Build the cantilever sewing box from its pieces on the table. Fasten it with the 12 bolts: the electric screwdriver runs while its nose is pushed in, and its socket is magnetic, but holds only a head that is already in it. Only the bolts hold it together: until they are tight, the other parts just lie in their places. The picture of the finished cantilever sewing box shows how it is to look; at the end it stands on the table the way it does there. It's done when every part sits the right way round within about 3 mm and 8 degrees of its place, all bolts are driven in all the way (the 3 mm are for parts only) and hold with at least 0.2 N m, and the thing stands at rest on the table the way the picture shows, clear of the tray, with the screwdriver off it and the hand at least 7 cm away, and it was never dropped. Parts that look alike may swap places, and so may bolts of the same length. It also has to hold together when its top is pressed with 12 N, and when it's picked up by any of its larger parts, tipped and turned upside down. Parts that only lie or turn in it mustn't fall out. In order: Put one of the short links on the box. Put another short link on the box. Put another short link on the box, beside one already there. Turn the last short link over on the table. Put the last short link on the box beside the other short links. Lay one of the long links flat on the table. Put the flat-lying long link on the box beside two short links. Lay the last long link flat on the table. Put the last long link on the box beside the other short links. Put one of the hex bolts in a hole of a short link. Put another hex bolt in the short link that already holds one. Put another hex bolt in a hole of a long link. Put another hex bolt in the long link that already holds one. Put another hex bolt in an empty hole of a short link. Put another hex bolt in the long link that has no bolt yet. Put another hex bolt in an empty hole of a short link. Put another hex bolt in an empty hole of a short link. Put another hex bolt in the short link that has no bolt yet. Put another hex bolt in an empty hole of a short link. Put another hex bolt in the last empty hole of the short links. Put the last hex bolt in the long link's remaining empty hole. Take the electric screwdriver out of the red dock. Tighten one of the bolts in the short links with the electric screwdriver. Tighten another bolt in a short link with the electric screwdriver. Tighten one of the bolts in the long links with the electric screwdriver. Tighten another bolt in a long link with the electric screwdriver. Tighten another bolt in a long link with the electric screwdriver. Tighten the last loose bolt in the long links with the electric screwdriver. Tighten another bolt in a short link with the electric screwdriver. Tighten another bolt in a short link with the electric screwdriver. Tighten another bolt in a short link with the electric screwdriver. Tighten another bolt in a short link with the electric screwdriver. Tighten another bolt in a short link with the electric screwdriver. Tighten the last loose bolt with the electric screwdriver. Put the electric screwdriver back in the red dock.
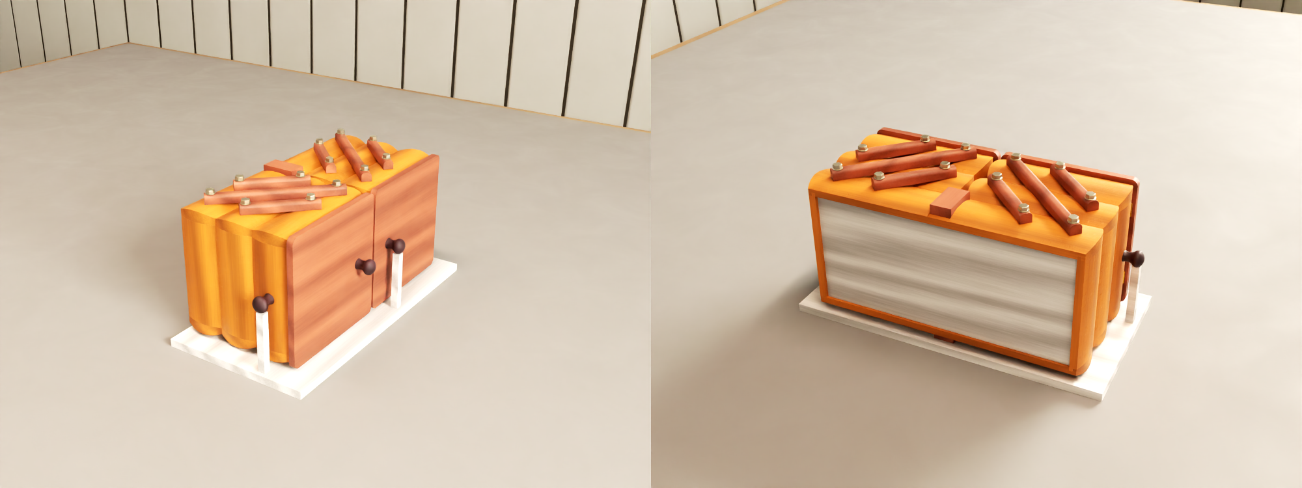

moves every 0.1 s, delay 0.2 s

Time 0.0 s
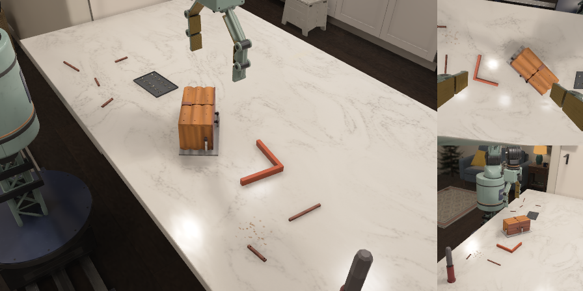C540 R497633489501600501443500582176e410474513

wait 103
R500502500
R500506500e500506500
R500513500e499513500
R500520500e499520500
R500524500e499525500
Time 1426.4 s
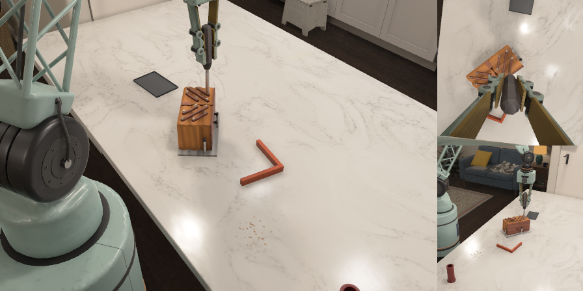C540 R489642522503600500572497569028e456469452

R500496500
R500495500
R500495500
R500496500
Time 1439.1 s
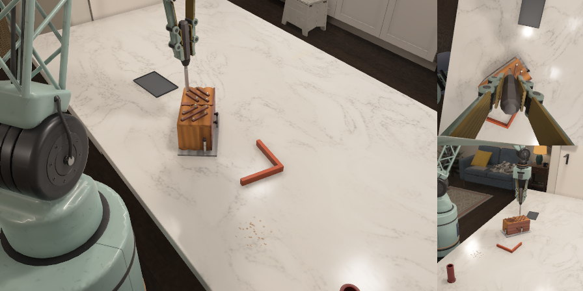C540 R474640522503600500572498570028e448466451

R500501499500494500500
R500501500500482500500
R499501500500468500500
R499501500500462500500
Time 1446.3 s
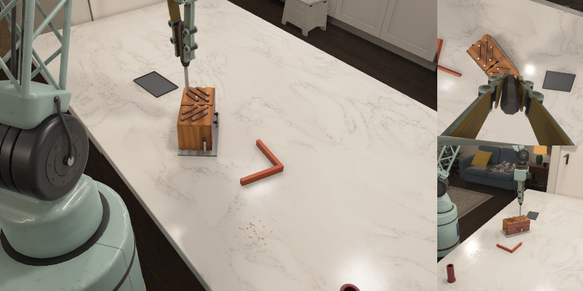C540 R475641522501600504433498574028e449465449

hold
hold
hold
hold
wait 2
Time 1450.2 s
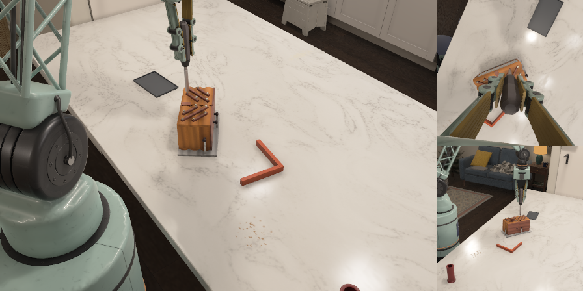C540 R474641522504600501563497577028e448466451

hold
hold
R499502500499500500500
hold
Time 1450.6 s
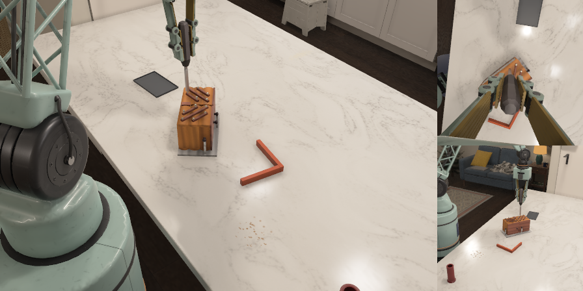C540 R474641522504600500574497567028e448466451

hold
hold
hold
hold
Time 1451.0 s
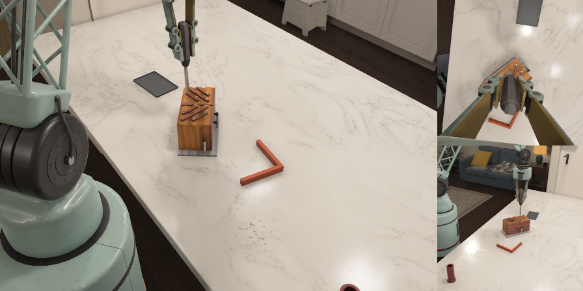C540 R474641523504600500574497567028e448466452

hold
hold
hold
hold
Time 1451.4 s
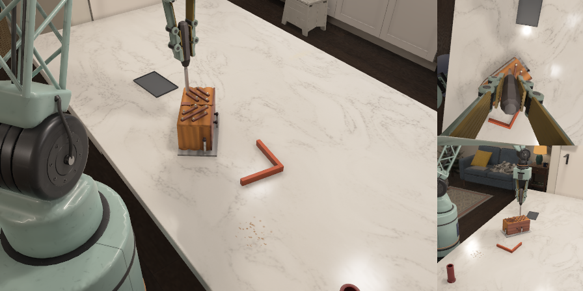C540 R474641523504600500574497567028e448466452

hold
hold
hold
hold
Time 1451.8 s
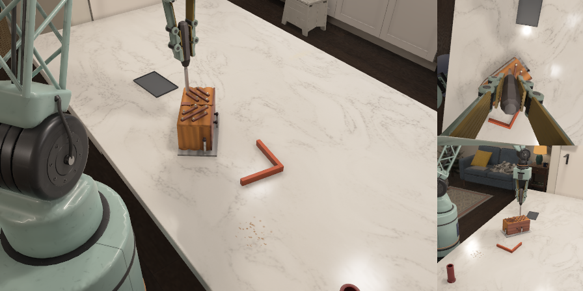C540 R474641523504600500574497567028e448466452

hold
hold
hold
hold
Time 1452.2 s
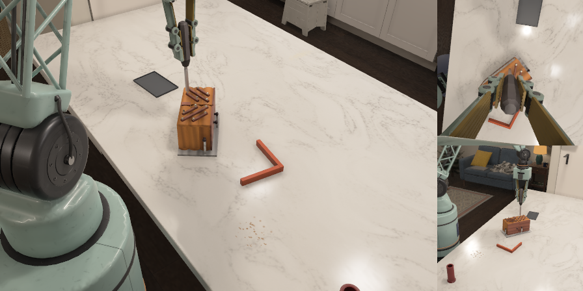C540 R474641523504600500574497567028e448466452

hold
hold
hold
hold
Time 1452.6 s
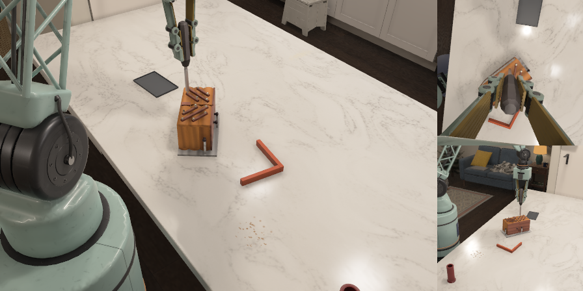C540 R474641523504600500574497567028e448466452

hold
hold
hold
hold
hold
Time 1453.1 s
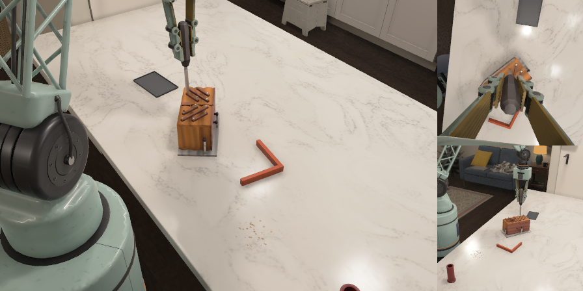C540 R474641523504600500574497567028e448466452

hold
hold
hold
hold
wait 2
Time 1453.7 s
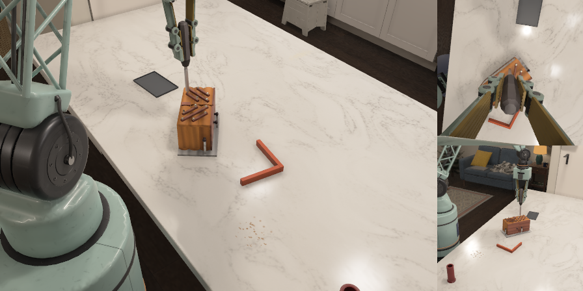C540 R474641523504600500574497567028e448466452

hold
hold
hold
hold
hold
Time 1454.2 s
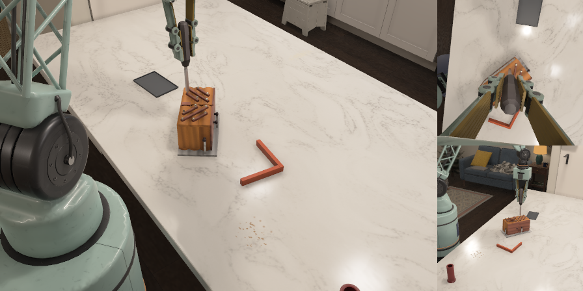C540 R474641523504600500574497567028e448466452

hold
hold
hold
hold
hold
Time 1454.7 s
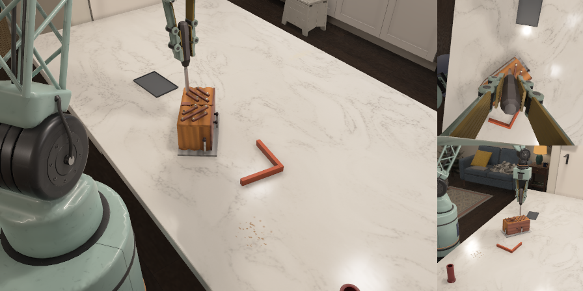C540 R474641523504600500574497567028e448466452

hold
hold
hold
hold
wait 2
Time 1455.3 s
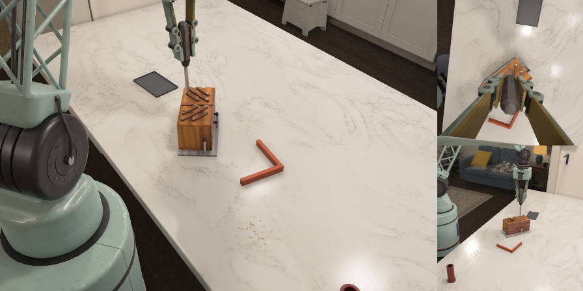C540 R474641523504600500574497567028e448466452

hold
hold
hold
hold
hold
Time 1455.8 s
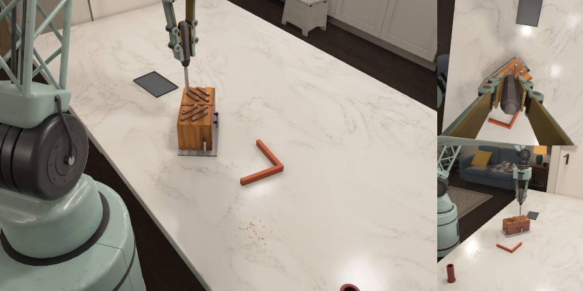C540 R474641523504600500574497567028e448466452

hold
hold
hold
hold
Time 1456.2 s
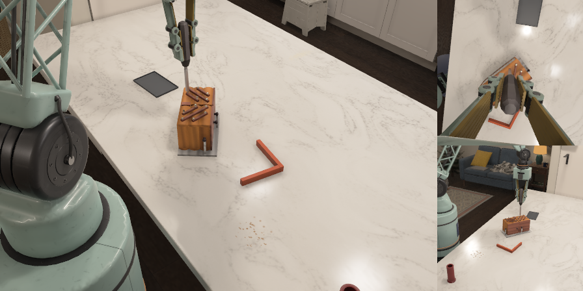C540 R474641523504600500574497567028e448466452

hold
hold
hold
hold
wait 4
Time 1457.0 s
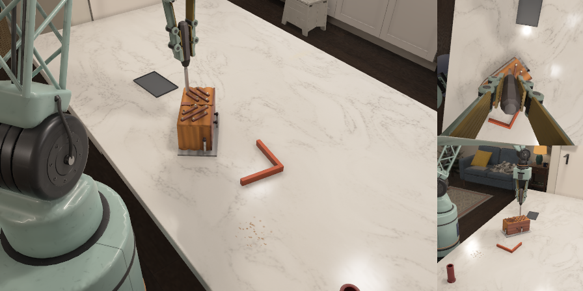C540 R474641523504600500574497567028e448466452

hold
hold
hold
hold
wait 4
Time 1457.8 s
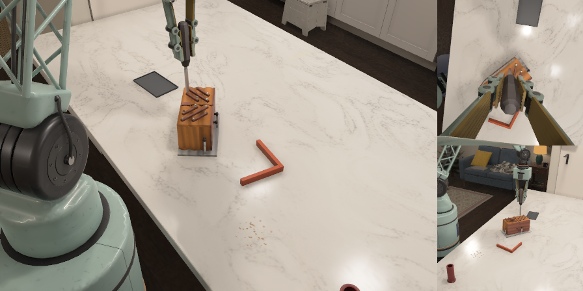C540 R474641523504600500574497567028e448466452

hold
hold
hold
hold
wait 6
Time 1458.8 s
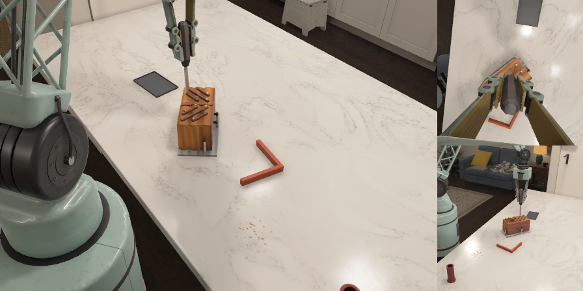C540 R474641523504600500574497567028e448466452

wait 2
R499501499
R499500499500500500500
hold
R499501499
hold
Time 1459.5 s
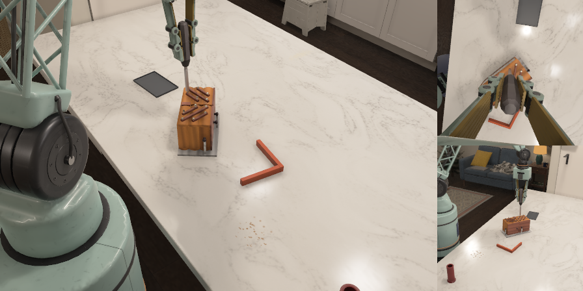C540 R474641522504600500575497567028e448466451

hold
hold
hold
hold
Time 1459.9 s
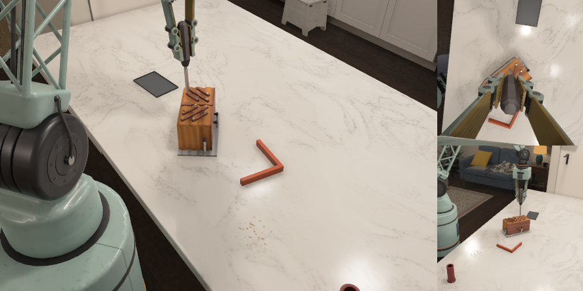C540 R474641522505600500575496566028e447466451

hold
hold
hold
hold
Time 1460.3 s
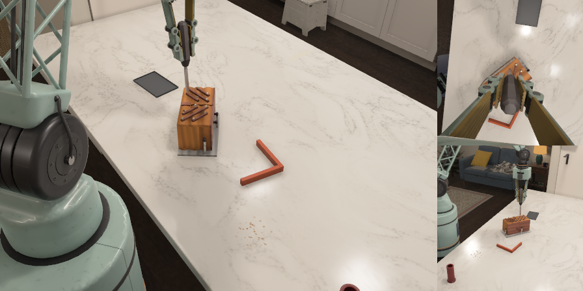C540 R474641522505600500575496566028e447466451

hold
hold
hold
hold
hold
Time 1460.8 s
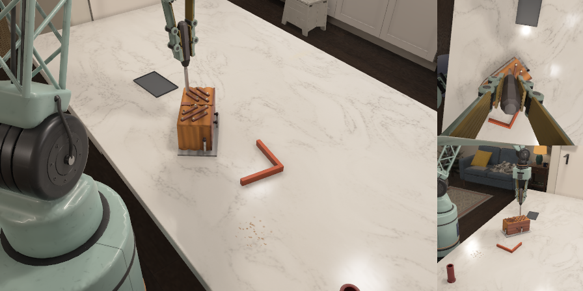C540 R474641522505600500575496566028e447466451

hold
hold
hold
hold
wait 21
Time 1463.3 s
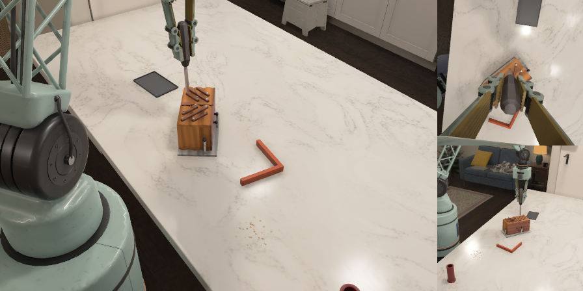C540 R474641522505600500575496566028e447466451

hold
hold
hold
hold
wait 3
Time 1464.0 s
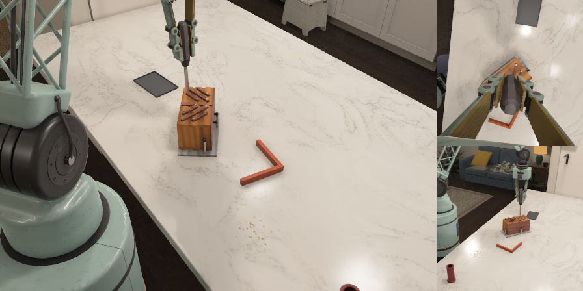C540 R474641522505600500575496566028e447466451

hold
hold
hold
hold
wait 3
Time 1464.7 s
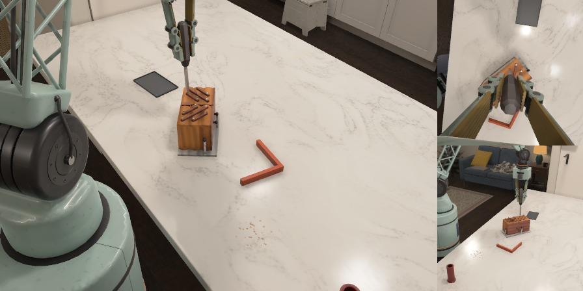C540 R474641522505600500575496566028e447466451

hold
hold
hold
hold
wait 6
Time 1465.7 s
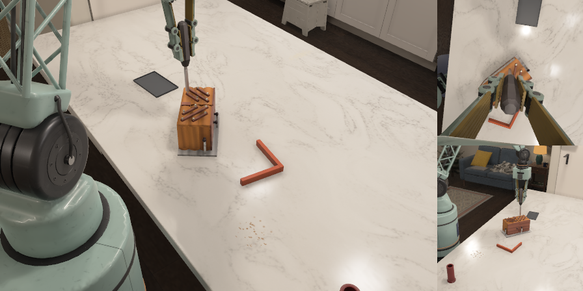C540 R474641522505600500575496566028e447466451

hold
hold
hold
hold
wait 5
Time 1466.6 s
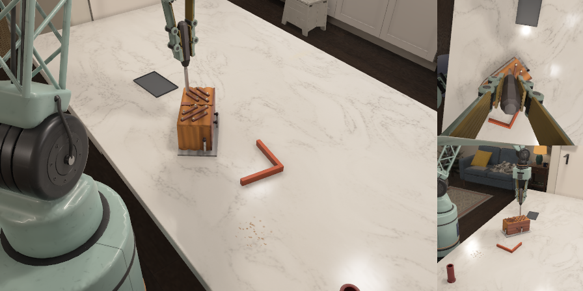C540 R474641522505600500575496566028e447466451

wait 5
R499500499
R499499499
R500497500
R501496500
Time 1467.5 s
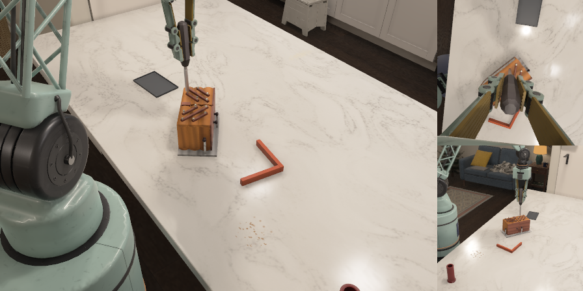C540 R473640522504600500575497567028e447466451

R502495496
R505496492
R506497490500499501500
R506499491
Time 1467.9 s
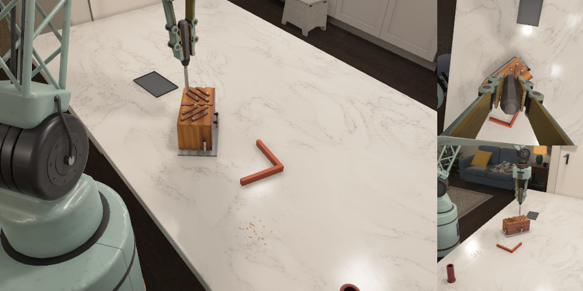C540 R475639521504600500574497567028e448465449

R505500495
hold
R500499500
hold
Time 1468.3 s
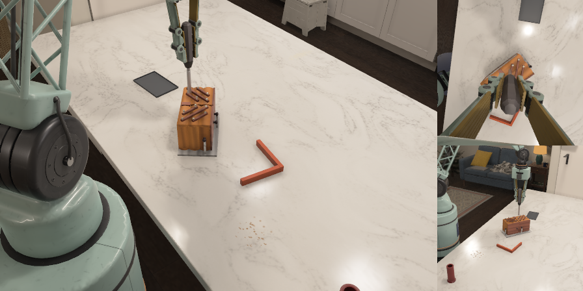C540 R477639518503600500574498567028e449465448

hold
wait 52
R499499504
R498500509
R497500512
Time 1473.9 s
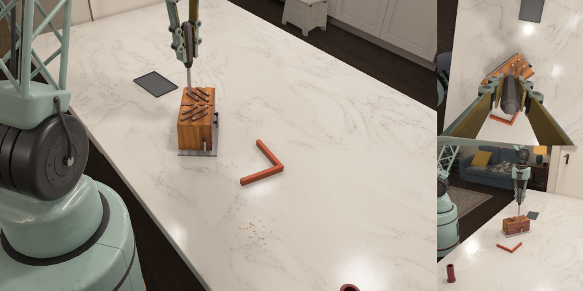C540 R476639518503600499574498567028e449465448

R496501511
R497500507
R499500504
R500500501
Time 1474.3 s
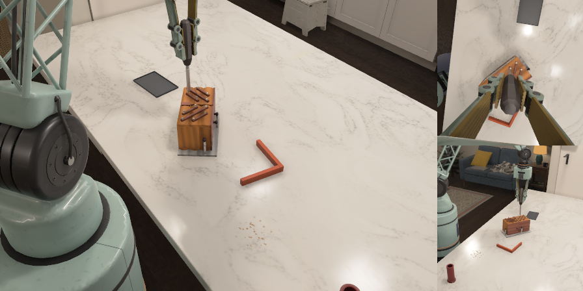C540 R475639522503600499574499567028e449466451

R500501500
R500501499
R500501500500499500500
R500501500500495500500
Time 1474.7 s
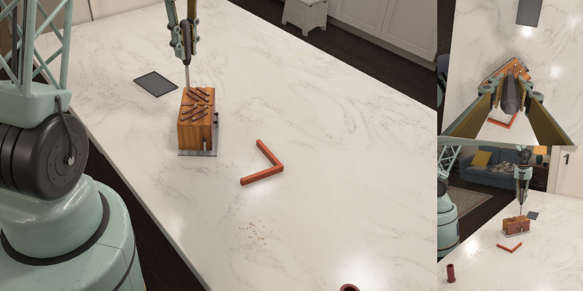C540 R475640523503600499574498567028e449467452

R499501500500489500500
R499500499500483500500
R498500498500479500500
R498500498500477500500
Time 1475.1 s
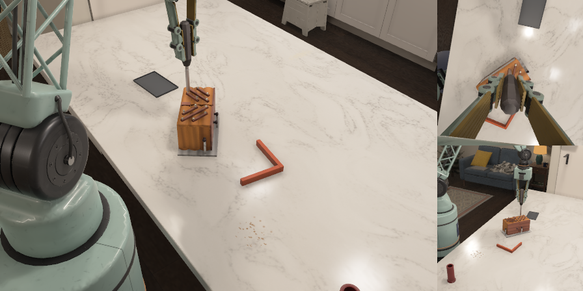C540 R475641523503600500568498573028e449467452

R498500498499477500500
R499500498499473501500
R499501499499467501500
R499501498499464500500
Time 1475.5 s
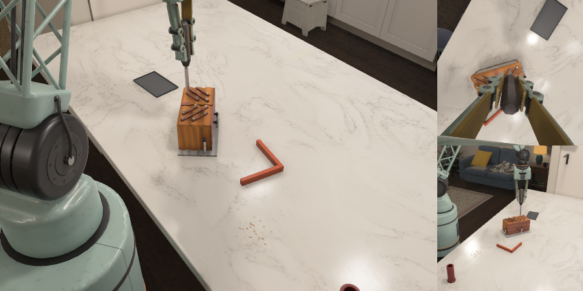C540 R474641523504600502541497591028e448466451

R499501499499462500500
R500501499499461500500
R501500500500461500500
R500500500500463500500
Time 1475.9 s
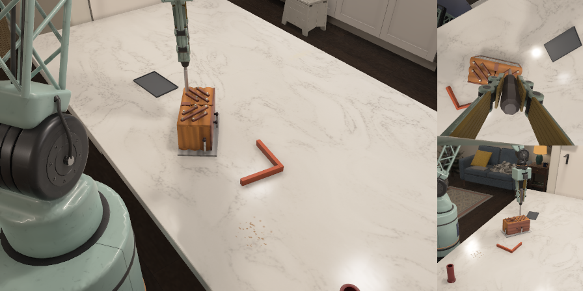C540 R474641522503600503482498598028e448466450

R500500500500470500500
R500500500500478500500
R500500499500489500500
hold
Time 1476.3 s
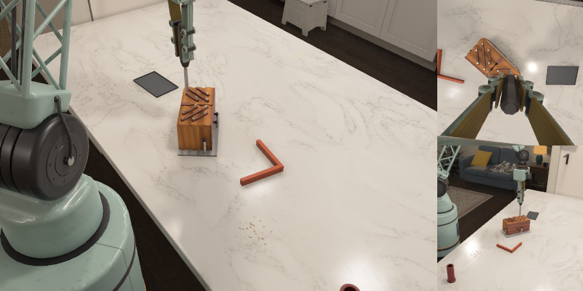C540 R474641522502600504437498578028e448466450

R500500500
hold
hold
hold
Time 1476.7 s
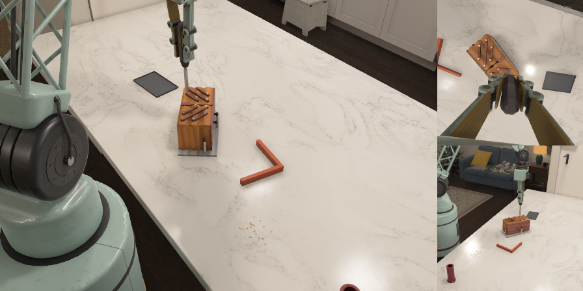C540 R474641522502600504432498574028e448466450

hold
hold
hold
hold
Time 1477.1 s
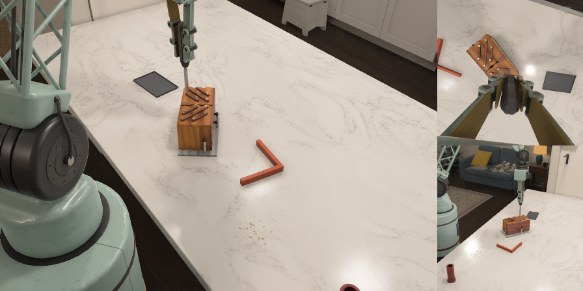C540 R474641522502600504433498574028e448466450

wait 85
R500501500
hold
R500502500
R500503500
R500504500
R500504500
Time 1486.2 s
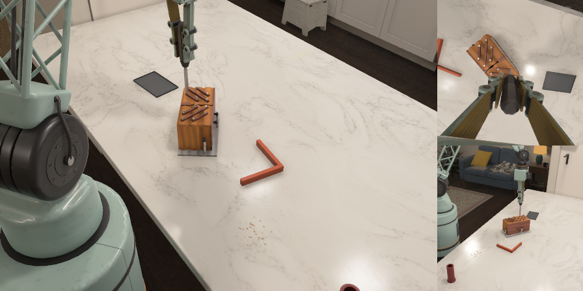C540 R474641522502600504433498574028e449466450

R500504500
R500504500
R500504500
R500504500
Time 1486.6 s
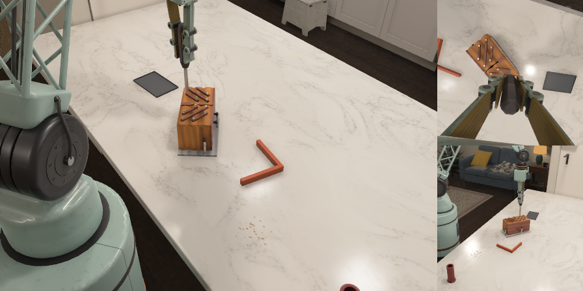C540 R474642522502600504433498574028e449466451

hold
hold
R500504500
hold
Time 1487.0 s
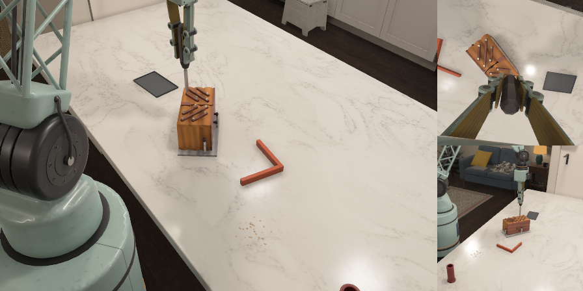C540 R474642522502600504433498574028e449466451

hold
hold
hold
hold
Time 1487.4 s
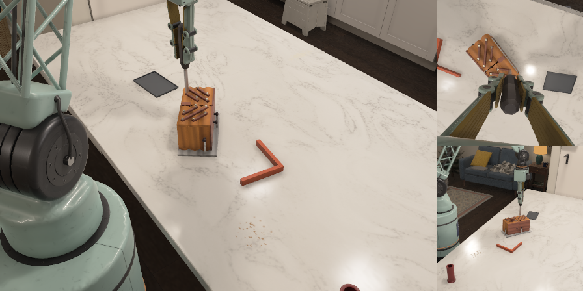C540 R474642522502600504433498574028e449466451

hold
hold
hold
hold
